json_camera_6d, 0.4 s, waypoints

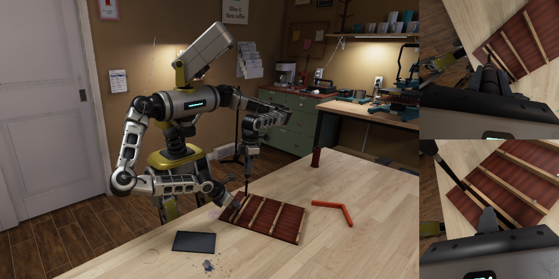R 115 273 1084, 65 53 55, 45 31 -84, 0. L 165 127 1122, -1 93 36, 18 35 -92, 29. Base. Camera 679, 0 -93 -36
{"right": {"position": [0.115, 0.273, 1.084], "rotation": [0.615, -0.787, 0.036, 0.451, 0.314, -0.835], "gripper": 0.000}, "left": {"position": [0.165, 0.127, 1.122], "rotation": [0.984, -0.050, 0.169, 0.176, 0.355, -0.918], "gripper": 0.029}, "base": [0.000, 0.000, 0.000]}

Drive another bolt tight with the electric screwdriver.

{"right": {"position": [0.113, 0.281, 1.087], "rotation": [0.634, -0.772, 0.039, 0.444, 0.322, -0.836], "gripper": 0.000}, "left": {"position": [0.176, 0.092, 1.109], "rotation": [0.984, -0.058, 0.168, 0.178, 0.350, -0.920], "gripper": 0.000}, "base": [0.001, 0.000, 0.000]}
